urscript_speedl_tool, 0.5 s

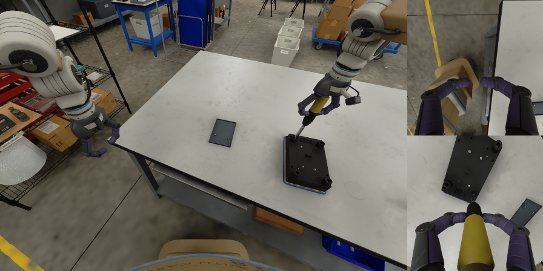R 360 386 409, -4 100 2, -99 -4 -10, 22, tips 0 -21 129, 0 18 131. L -290 416 297, 0 100 0, 37 0 93, 17, tips 0 17 130, 0 -16 131. Base. Head 0 50. Camera 567, 0 77 64, 100 0 0

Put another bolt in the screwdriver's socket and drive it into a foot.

speedl(in_tool([-0.001, 0.000, 0.013, 0.00, 0.00, 0.00]), a=5) # right
rq_move(240) # right
set_thumb([0.000, 0.000, 0.000]) # right
set_index([0.000, 0.000, 0.000]) # right
speedl(in_tool([0.000, 0.000, 0.000, 0.00, 0.00, 0.00]), a=5) # left
rq_move(221) # left
set_thumb([0.000, 0.000, 0.000]) # left
set_index([0.000, 0.000, 0.000]) # left
set_base([0.000, 0.000, 0.000])
set_head([0.00, 0.00])
